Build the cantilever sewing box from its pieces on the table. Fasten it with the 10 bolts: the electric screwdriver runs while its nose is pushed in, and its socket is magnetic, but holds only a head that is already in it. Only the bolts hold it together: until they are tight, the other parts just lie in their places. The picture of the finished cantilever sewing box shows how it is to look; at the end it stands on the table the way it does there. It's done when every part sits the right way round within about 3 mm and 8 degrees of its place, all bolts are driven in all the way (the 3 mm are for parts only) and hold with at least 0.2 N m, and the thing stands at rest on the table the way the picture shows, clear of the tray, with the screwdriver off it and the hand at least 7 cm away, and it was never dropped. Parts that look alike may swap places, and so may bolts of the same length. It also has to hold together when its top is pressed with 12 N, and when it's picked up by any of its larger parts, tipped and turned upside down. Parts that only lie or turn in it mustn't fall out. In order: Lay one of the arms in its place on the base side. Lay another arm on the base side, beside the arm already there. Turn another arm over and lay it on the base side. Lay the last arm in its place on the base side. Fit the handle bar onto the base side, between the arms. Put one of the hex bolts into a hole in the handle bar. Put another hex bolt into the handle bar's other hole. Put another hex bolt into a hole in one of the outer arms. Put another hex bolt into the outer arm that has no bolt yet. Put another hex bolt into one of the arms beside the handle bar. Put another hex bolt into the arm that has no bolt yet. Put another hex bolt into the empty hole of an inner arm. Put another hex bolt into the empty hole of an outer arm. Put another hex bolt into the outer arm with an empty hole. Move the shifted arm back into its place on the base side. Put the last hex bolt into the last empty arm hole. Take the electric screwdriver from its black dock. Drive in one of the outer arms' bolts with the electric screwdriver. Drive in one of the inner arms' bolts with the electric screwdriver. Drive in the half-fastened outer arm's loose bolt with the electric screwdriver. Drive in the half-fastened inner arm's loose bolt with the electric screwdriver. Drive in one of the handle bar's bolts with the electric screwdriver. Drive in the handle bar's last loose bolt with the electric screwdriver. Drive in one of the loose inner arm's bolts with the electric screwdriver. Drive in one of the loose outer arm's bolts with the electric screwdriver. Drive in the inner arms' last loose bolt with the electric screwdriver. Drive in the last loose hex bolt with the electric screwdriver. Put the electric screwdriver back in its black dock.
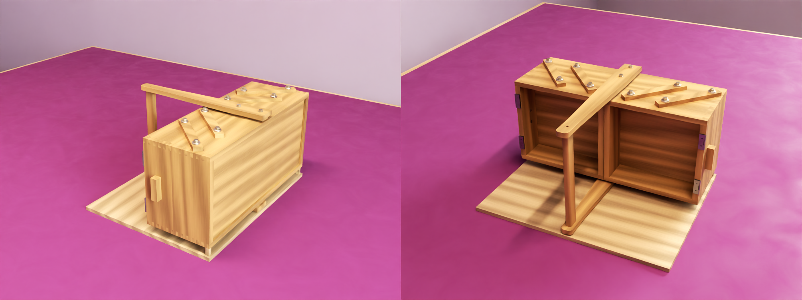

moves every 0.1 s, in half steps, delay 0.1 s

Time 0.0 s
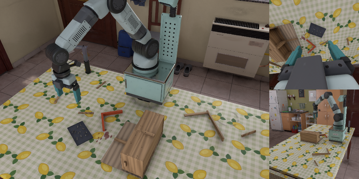C540 R417668440500600500409500542094e471573489

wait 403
R499504503500502500500
R501510506500506500493
R500522515500510500500
R499532522500516500480
R500544533500524500500
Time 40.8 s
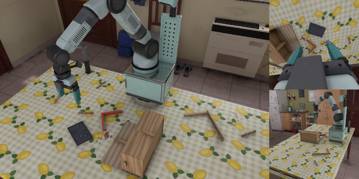C540 R417672442500600500412500547081e470573489

R501554539500530500482
R499562545500532500500
R498566547500532500479
R496564548500532500500
R497562546500532500486
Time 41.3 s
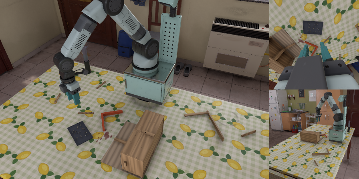C540 R416687453500600500428500569040e468575489

R500564547500534500500
R501564546500536500496
R502568547500536500500
R499570551500536500500
R499572551500536500500
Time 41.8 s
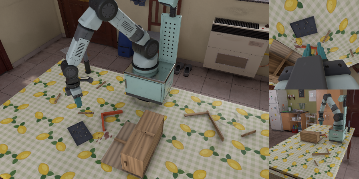C540 R416704465500600500453500588025e461580487

R499574554500538500500
R499570551500538500500
R499572554500538500500
R499572549501534502500
R498570543501532502500
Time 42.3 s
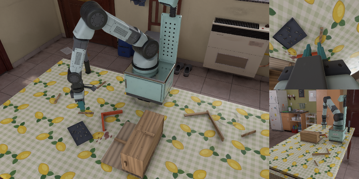C540 R416724479501600500486500599025e449589487

R500560533500526500500
R501550526500518500500
R500536515500512500500
R501522506
R501510502
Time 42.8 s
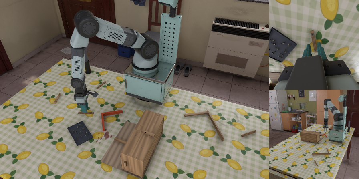C540 R416737486500600500505500600025e439600490

hold
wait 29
R500500500500500500503
R500504500
R498512501
R498520501500500500495
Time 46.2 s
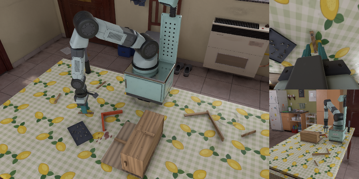C540 R416738486500600500504500600028e438601490

R498522501
R499520498
R499514498
hold
R500502500
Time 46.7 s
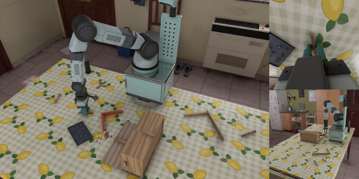C540 R416743486500600500504500600023e436605490

R500500500500500500486
hold
hold
hold
R500500500500500500496
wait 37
R500498500
R500492500
R502484499501500502500
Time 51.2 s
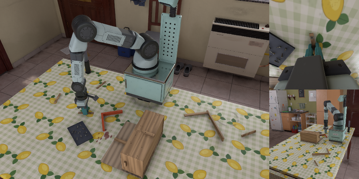C540 R416743486500600500504500600012e436605490

R503478496504500503500
R503470492510500502500
R504466485517500503500
R505462478522500505500
R508462474530500508500
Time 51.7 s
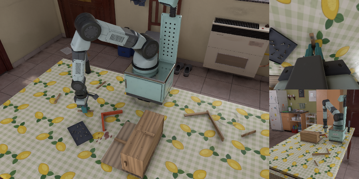C540 R416737484498600506505494600012e443601481

R509462472534500511500
R509464472536500510500
R508462470537500509500
R508462470538500511500
R508462470536500512500
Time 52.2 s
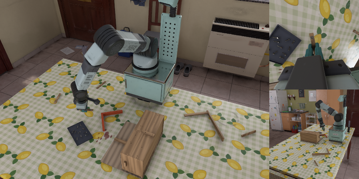C540 R419727477491593535506466594012e471605453

R510462469536500510500
R510462469536500510500
R510460469537500509500
R508460470537500509500
R509460467538500511500
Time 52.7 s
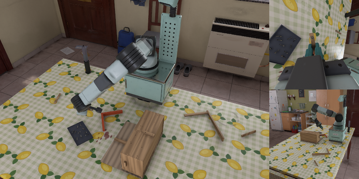C540 R421716469483576563511438578012e492618440

R511460466536500512500
R512458468536500510500
R511458471536500507500
R510458469537500509500
R507460468536500510500
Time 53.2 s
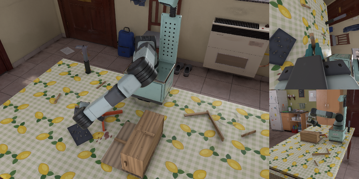C540 R424705460477549584518417554012e502631435

R508460465536500510500
R511458466537500509500
R512456464537500509500
R512458464535500508500
R512458464535500508500
